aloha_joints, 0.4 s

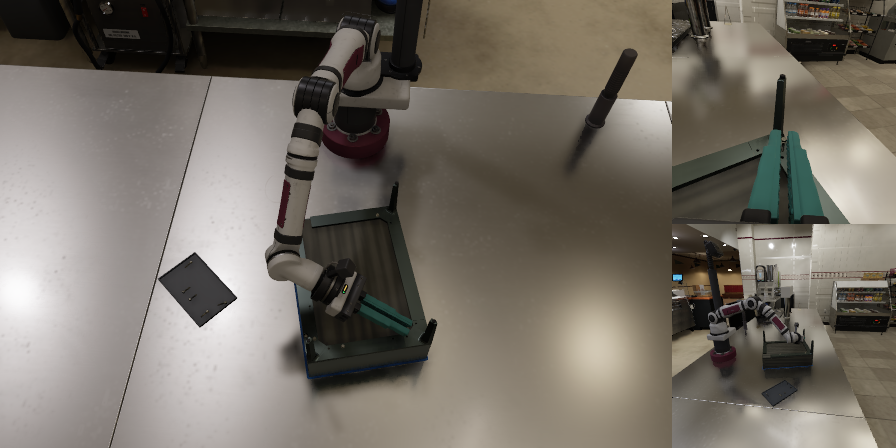R joints 11 65 72 56 85 22, 557 120 121, 28 90 -34, 95 -30 -1, 6. Camera 981 36 1108, -54 -5 -84, -8 100 0
[0.197, 1.137, 1.251, 0.972, 1.475, 0.386, 0.07]

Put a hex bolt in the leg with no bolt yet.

[0.193, 1.165, 1.237, 0.988, 1.473, 0.375, 0.00]
